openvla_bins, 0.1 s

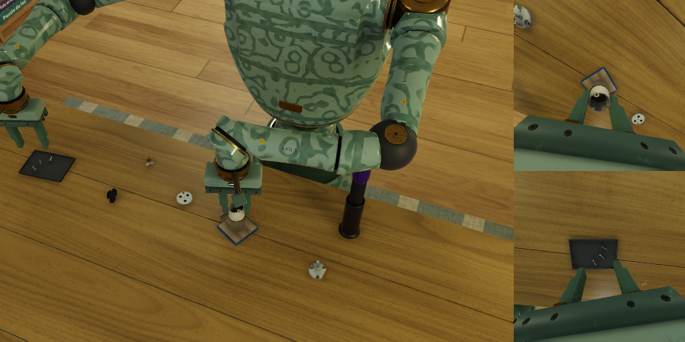R -533 -69 1257, 2 65 76, -100 -2 4, 50. L -44 77 1127, 2 65 76, -100 -3 5, 35. Base. Camera 989, -1 -65 -76

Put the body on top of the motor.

128 128 128 128 128 128 116 128 128 128 128 128 128 69 128 128 128
